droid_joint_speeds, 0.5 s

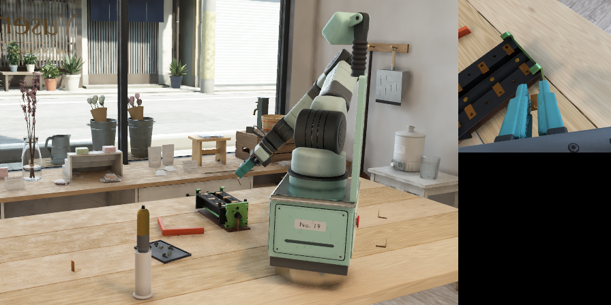R joints 99 62 41 99 18 26 76, 318 -473 143, 68 13 -73, 19 -98 0, 13. Camera -153 1513 623, 25 -95 -20, -97 -26 3

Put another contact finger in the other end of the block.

[0.00, 0.59, 0.26, -0.62, -0.22, 0.99, -0.43, 0.89]
